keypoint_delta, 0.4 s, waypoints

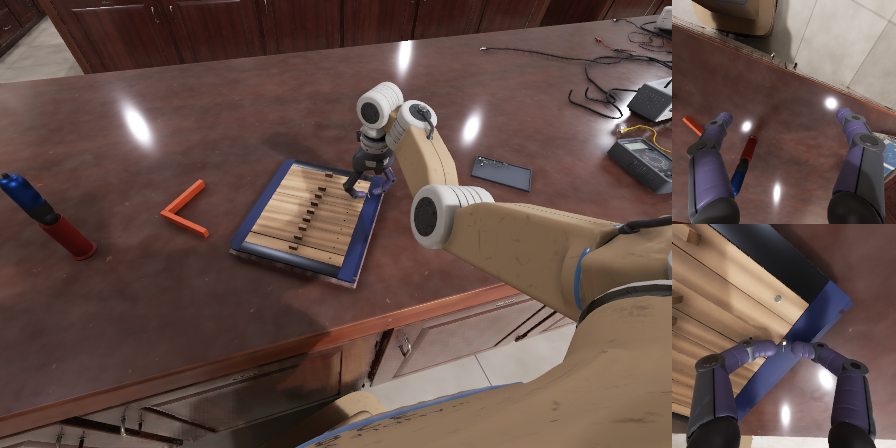R 81 520 520, 0 100 0, 96 0 27, 14, tips 0 -16 130, 0 15 130. L -506 285 88, 0 100 0, -79 0 -62, 124, tips 0 71 146, 0 -70 146. Base. Head -28 50. Camera 544, 0 77 64, 100 0 0

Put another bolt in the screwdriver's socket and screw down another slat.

R500502499512499504489499497t500505498i500493497 L500500500497500498504500503i500500500 B500500500
